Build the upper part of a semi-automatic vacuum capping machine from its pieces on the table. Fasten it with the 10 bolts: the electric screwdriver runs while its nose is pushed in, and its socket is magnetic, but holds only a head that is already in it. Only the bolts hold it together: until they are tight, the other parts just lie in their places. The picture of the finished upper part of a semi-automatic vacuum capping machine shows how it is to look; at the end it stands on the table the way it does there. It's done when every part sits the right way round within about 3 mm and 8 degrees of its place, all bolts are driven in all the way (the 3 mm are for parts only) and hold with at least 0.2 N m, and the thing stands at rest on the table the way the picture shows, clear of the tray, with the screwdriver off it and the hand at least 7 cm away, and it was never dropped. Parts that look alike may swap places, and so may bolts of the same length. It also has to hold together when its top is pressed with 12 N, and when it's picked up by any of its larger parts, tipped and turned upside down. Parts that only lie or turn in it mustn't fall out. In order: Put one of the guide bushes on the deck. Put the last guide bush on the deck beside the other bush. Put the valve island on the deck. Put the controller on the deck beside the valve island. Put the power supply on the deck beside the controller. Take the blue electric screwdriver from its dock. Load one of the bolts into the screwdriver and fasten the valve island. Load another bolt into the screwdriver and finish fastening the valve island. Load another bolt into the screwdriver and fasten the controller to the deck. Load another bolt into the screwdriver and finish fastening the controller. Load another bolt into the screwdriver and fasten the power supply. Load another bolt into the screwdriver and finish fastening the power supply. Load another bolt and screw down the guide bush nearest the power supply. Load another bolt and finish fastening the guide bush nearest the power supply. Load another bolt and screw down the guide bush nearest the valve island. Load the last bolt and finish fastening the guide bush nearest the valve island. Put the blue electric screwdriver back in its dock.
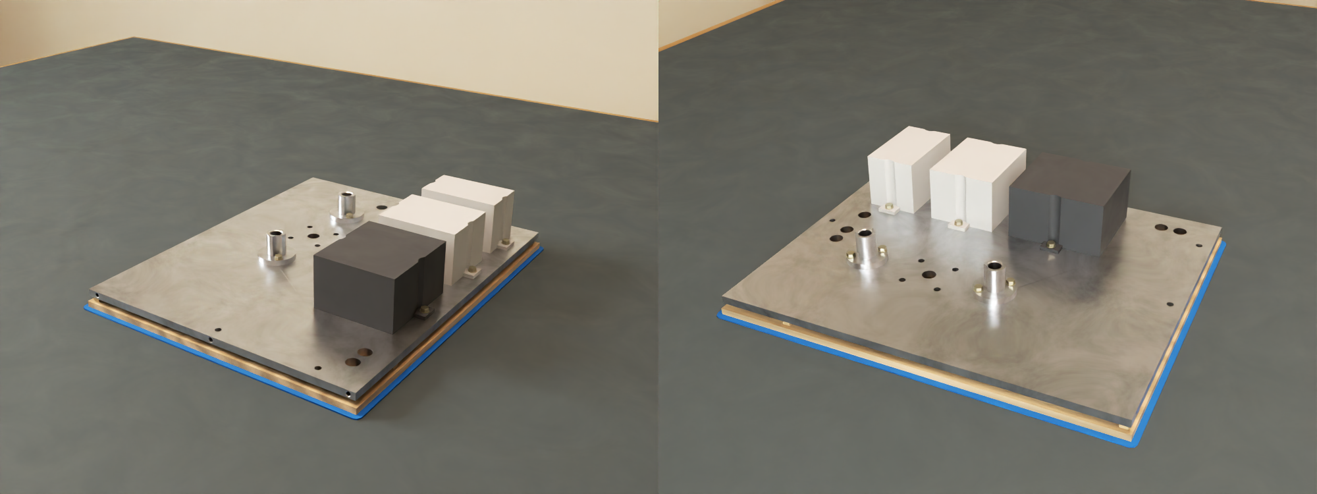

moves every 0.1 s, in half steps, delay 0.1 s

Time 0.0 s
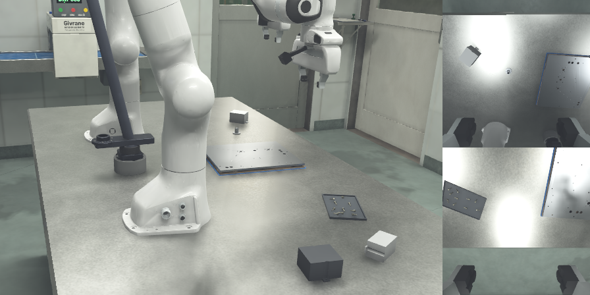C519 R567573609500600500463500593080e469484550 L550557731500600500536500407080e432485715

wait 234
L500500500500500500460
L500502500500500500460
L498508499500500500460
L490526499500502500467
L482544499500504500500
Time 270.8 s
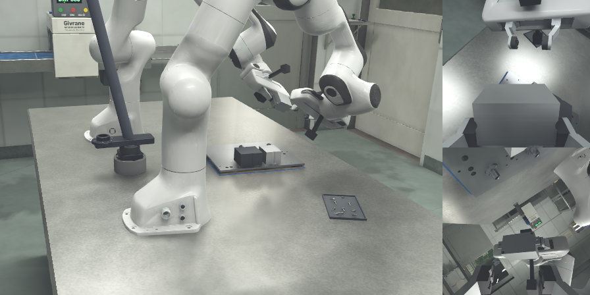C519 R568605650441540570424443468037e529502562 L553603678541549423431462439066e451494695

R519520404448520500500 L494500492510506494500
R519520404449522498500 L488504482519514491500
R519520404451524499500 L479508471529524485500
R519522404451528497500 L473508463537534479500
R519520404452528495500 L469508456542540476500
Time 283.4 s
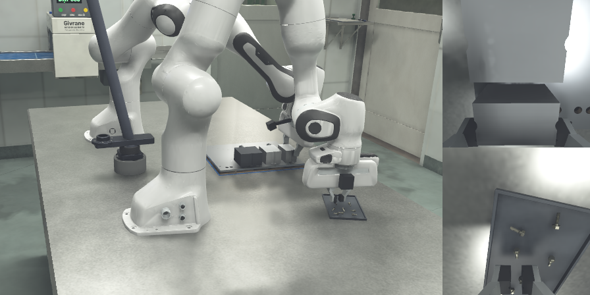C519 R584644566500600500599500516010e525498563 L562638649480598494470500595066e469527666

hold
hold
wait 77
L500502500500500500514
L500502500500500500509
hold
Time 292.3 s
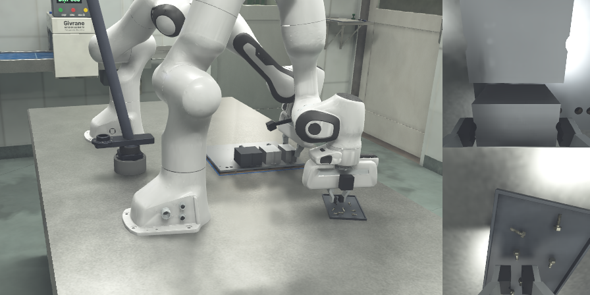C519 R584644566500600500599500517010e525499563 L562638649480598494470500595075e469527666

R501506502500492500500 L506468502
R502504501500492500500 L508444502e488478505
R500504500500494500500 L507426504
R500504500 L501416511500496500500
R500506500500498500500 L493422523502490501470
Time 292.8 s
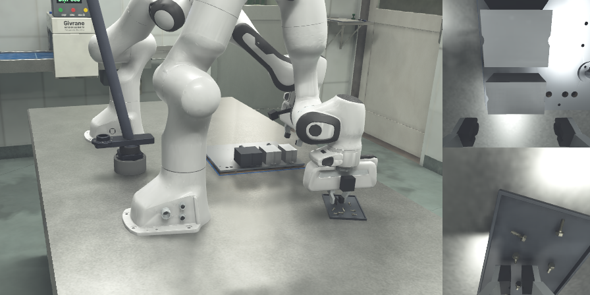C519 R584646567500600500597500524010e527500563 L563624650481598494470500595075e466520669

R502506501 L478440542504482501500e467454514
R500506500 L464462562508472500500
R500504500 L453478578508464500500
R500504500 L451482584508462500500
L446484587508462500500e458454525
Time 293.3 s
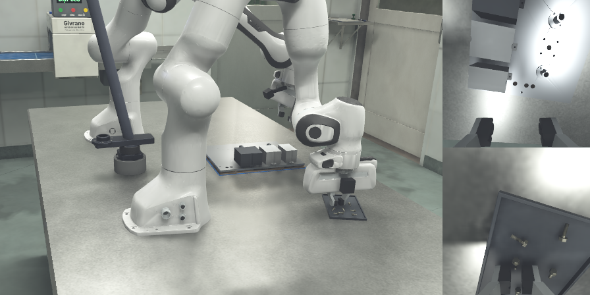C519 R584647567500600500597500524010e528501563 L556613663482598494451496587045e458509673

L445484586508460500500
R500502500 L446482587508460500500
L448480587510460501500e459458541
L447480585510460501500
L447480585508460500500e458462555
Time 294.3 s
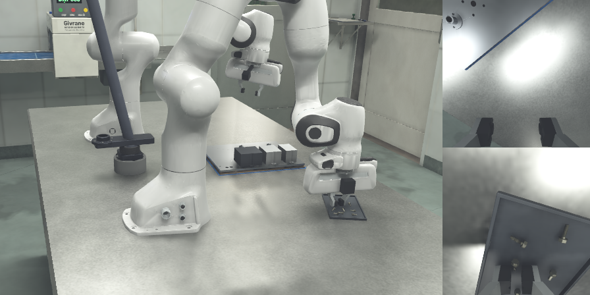C519 R584647567500600500597500524010e528501563 L529603707488599495405490531045e436486704

L480490536504484499500
L478488540504482499500
L465488559504474499500
R498502499 L453486578505464497500
L447482585505460497500
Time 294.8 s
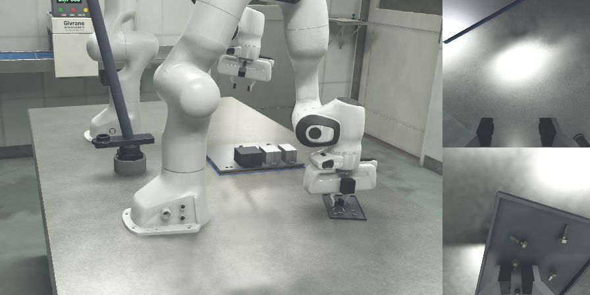C519 R584647567500600500597500524010e528501563 L520601721489599496401489508045e422487738

L447482585504460499500
L448482587504460499500e422514534
L446484587506460502500
L446484587506460502500
L446484587504460499500
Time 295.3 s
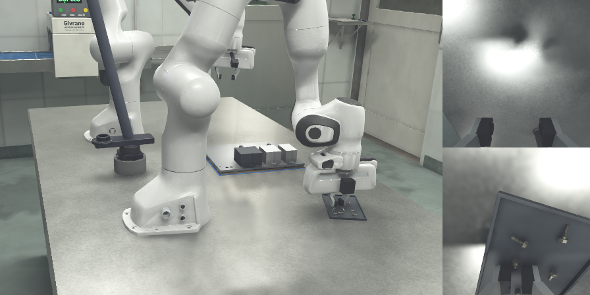C519 R584647567500600500597500524010e528501563 L507596742492600497404491474045e405490745

L446482587504460499500e430516499
L445482586504460499500
L446482587504460499500
L446484587502460499500
L447484585502460499500
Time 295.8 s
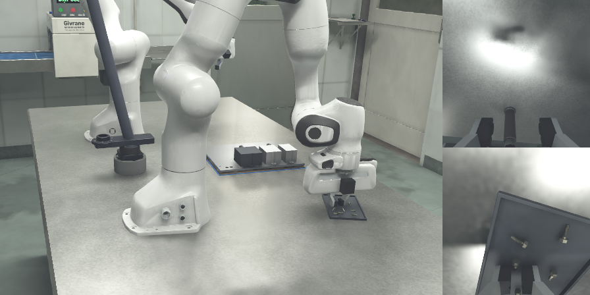C519 R584647567500600500597500524010e528501563 L492591766495600498420495440045e387494743

L446482587502460499500e466508480
L447482585504460499500
L446482587504460499500
L447482585502460499500e488500484
L448484583502460499500
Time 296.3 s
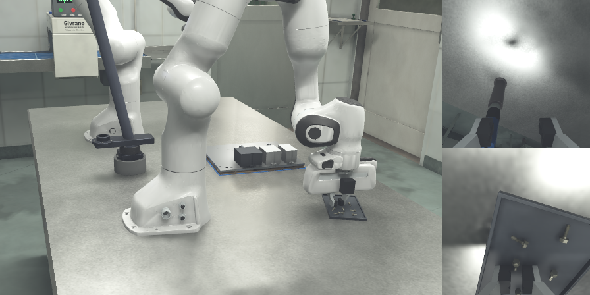C519 R584647567500600500597500524010e528501563 L478587789497600499449498414045e379495737

L450486582502462499500
L456490577502464499500
L464500562502472499500
L474508542502482499500e507498504
L488512520501492498500
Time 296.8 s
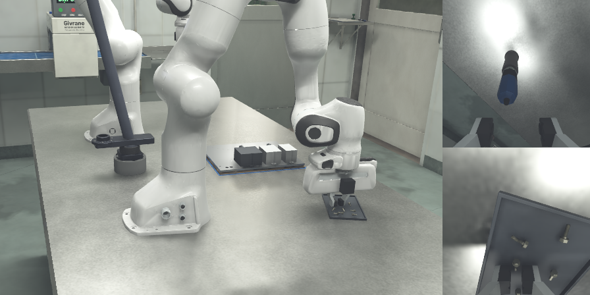C519 R584647567500600500597500524010e528501563 L465584809500600500481499402045e380494735

L498510506500496500500
hold
hold
hold
L500500500
hold
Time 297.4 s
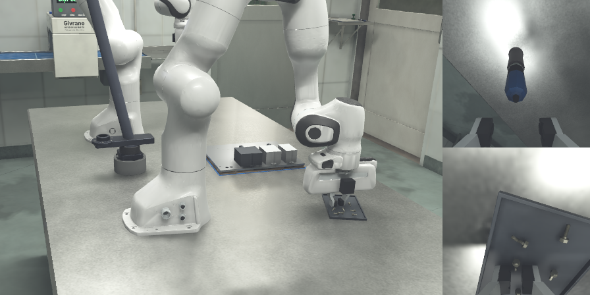C519 R584647567500600500597500524010e528501563 L463586812500600500485500401045e380494736

hold
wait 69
L500502500500498500500
R500498500 L500504500500492500500
L498516499501474498500
L498528501501456498500
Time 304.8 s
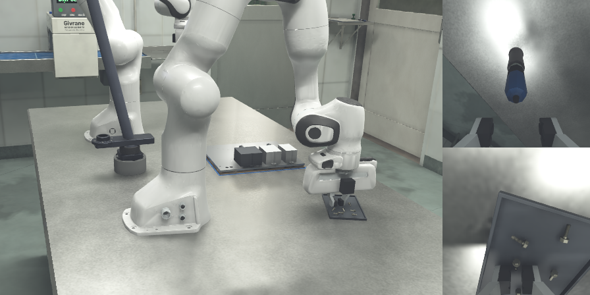C519 R584647567500600500597500524010e528501563 L464586812500600500487500401045e381494736

R502500501 L498538501500460500500
L500542500500472500500
L500544500501486498500
L500544500e523496515
L501538498
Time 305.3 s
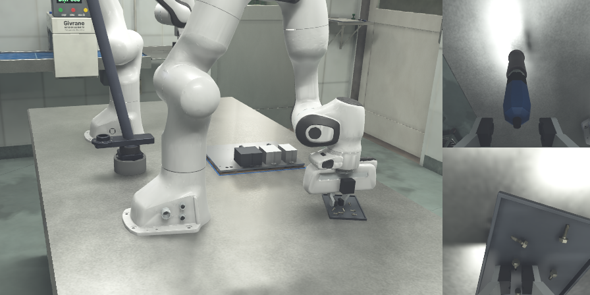C519 R584647567500600500597500524010e528501563 L463596812501600500517500401045e390490736

L501530498
L500520500
L500510500500500500460
L502504501500500500460
L500500500500500500460
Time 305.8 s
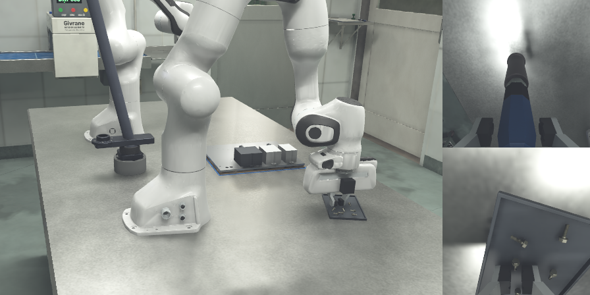C519 R584647567500600500597500524010e528501563 L463603812501600500517500401045e394490739

L500500500500500500469
hold
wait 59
R500500500500500500497
R500500500500500500506
R500500500500500500506
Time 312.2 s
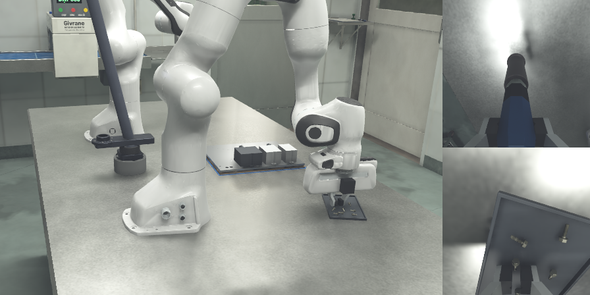C519 R584647567500600500597500524004e528501563 L463603812501600500517500401030e394490739

R500500500500500500506
hold
R500500500500500500506
hold
hold
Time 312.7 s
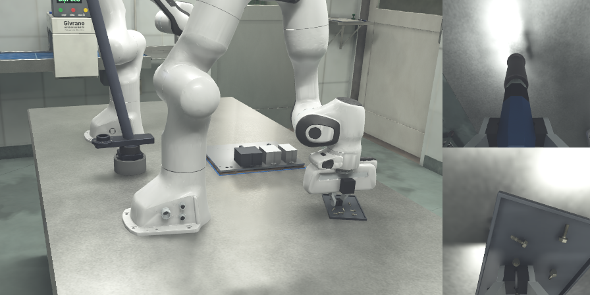C519 R584647567500600500597500524002e528501563 L463603812501600500517500401030e394490739

hold
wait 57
R500500500500500500490
L500498500
R500496500 L498496499
R500484500 L498484499
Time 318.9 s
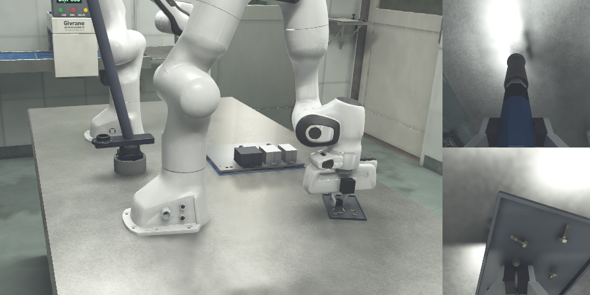C519 R584647567500600500597500524002e528501563 L463603812501600500517500401030e394490739

R497474503502500501500 L500470500
R492466514510498503500 L502452501
R482464526519498507500 L500442500
R474466542528496512500 L499438502
R463474556537496515500 L502440501
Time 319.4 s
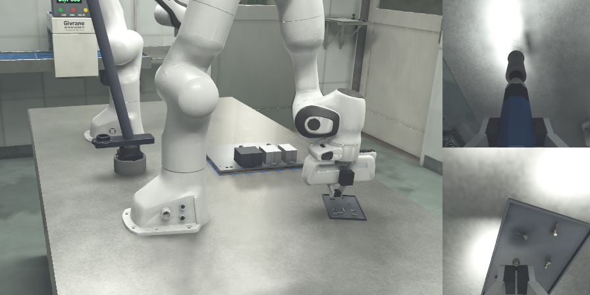C519 R582640570498600507597500525002e522496559 L463594812501600500517500401030e388491735

R457476563543496516500 L502440501e470510489
R456476567545494517500 L502438501
R458476567545494517500 L500440500
R456476567547494517500 L502440499
R457476565548496515500 L508446492
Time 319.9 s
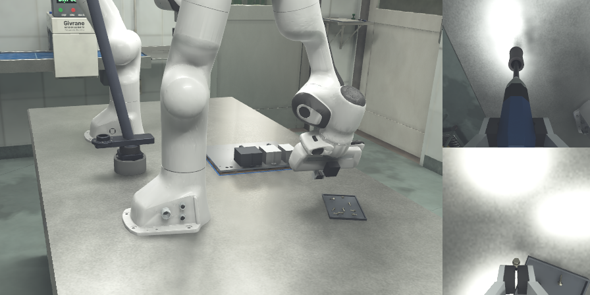C519 R571634586484589542595503530002e517492553 L463578812501600500517500401030e380493731

R459476565548496515500 L518456480
R458476567548496515500 L533472457498500499500
R457476563546496513500 L546486440496500499500e492504498
R461478556542496512500 L554496426
R469480545534498512500 L558500419496502499500
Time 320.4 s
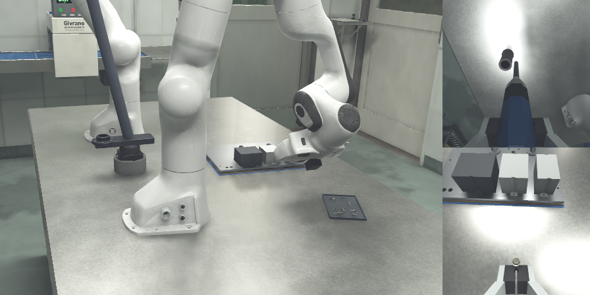C519 R560627604472562573594501535002e518493551 L470569804502600499517499402030e378493729

R481486532524498509500 L561500417496502499500
R489492518513500504500 L560500419494500498500e510498507
R496498505506500502500 L563502418
L562502420495500496500
L563502418
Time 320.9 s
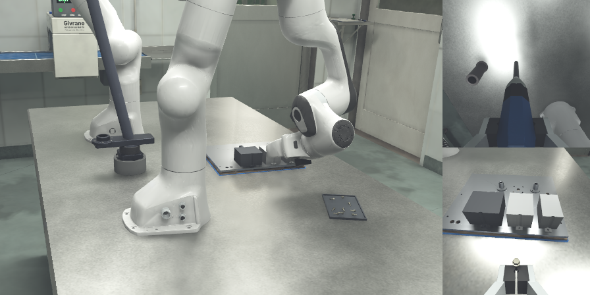C519 R555624611468545583593500536002e521494550 L488569779502600496517495402030e382492730

L562500420495502496500
L563500418e532490511
L563500418496500499500
L563498418496500499500
L562498420495500496500
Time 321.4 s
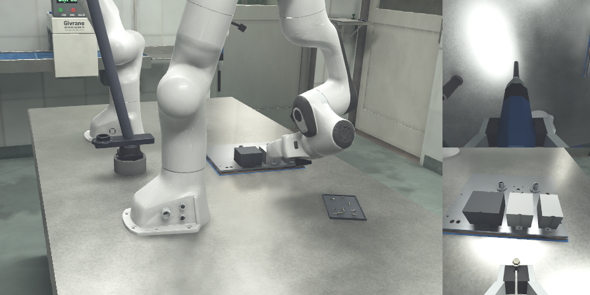C519 R555624611467545583593500537002e521494550 L503570759504600493517492402030e389489731

L562500420
L562502420496502499500
L563500418496502499500e554488494
L558500419495500496500
L551500415
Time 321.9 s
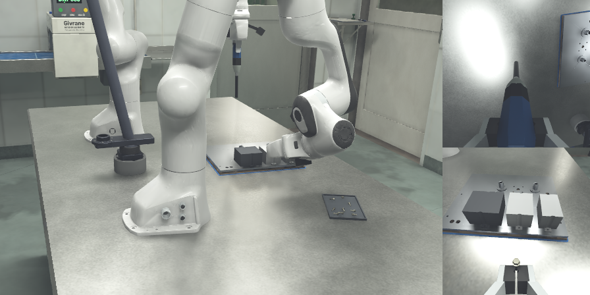C519 R555624611467545583593500537002e521494550 L521570735505599489516488402030e405485729

L542500410497500497500
L533500403495500496500
L526500401
L524500401496502499500
L524500401496502499500
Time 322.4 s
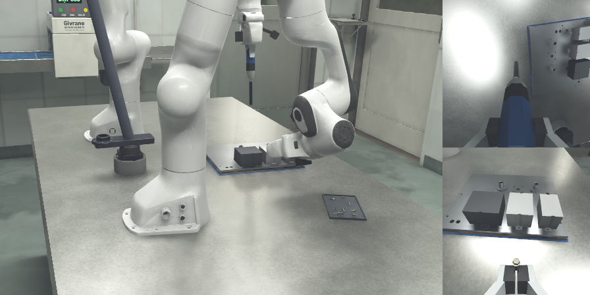C519 R555624611468545583593500536002e521494550 L530571712507599486517485403030e413484725

L524500401495500496500
L524500399
L524498401496500499500
L522500400496500499500
L522500400495500496500
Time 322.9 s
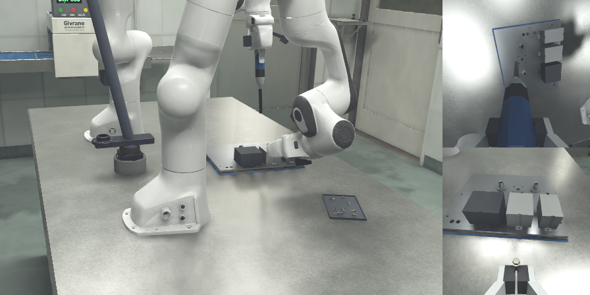C519 R555624611468545583593500536002e521494550 L536571685507598483516482403030e422483717

L522502398495502496500
L522500400
L521500402496500499500
L521498402494500498500
L522500400495500496500
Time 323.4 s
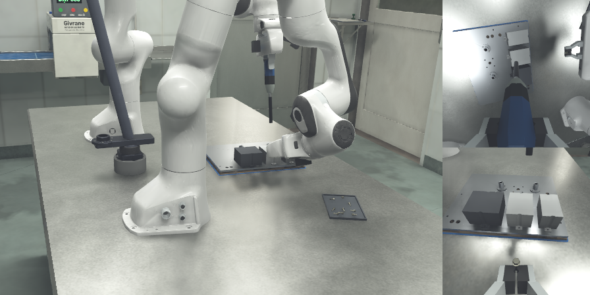C519 R555624611468545583593500536002e521494550 L542572658509597479516478404030e431485707

L522500400495500496500
L521502402
L521502412497500497500
L517506426497500497500e525518457
L514510450
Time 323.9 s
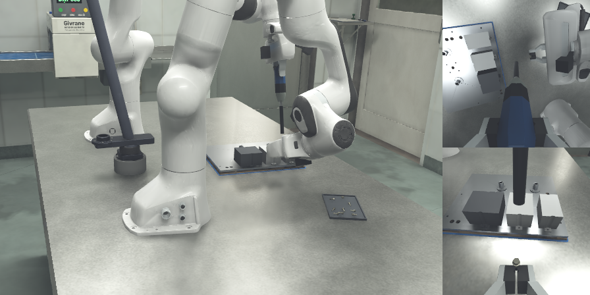C519 R555624611468545583593500536002e521494550 L548573631510597476516475404030e441490696

L508514473
L507510491498500499500
L503504497
hold
hold
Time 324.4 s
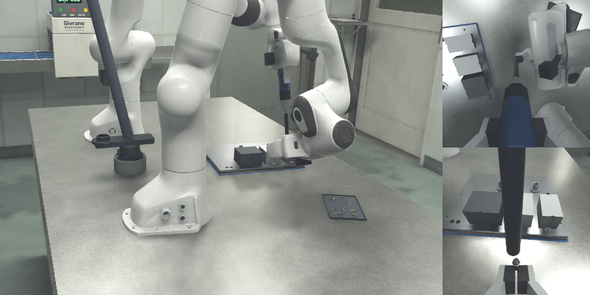C519 R555624611468545583593500536002e521494550 L550576624510596475515473405030e444492690

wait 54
L500500500
L501502498
L502504499
L502504499
L502504499
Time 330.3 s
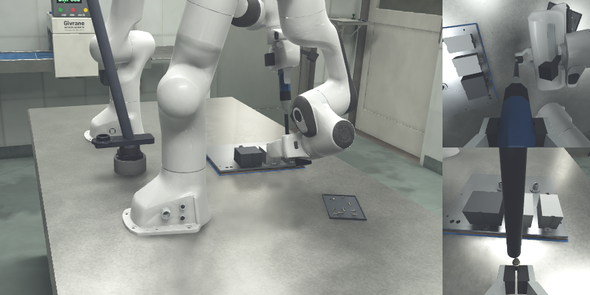C519 R555624611468545583593500536002e521494550 L550576623510596475515473405030e445492690

L501504498
L502506499
L502506499
L501504498
L501500498
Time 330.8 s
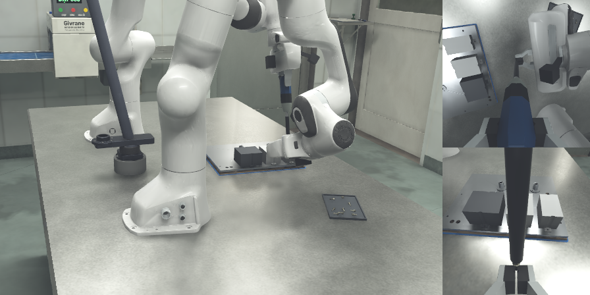C519 R555624611467545583593500536002e521494550 L551578623510596475515474405030e445493689

L500500500
hold
L498500499
L498500499501502498500
L501500498502516494500
